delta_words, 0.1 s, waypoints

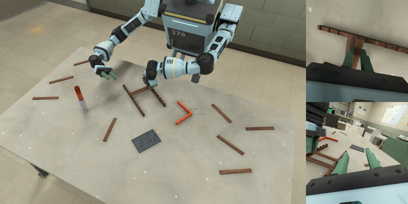R -266 953 1008, 64 0 -77, -67 -50 -55, 46. L -27 1061 1035, -11 98 19, 46 22 -86, 20. Base. Camera 1118, 0 76 65, 100 0 0

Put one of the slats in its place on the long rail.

R right 0 tipaway 0 L down 10 tipaway 1 ccw 1 close 20
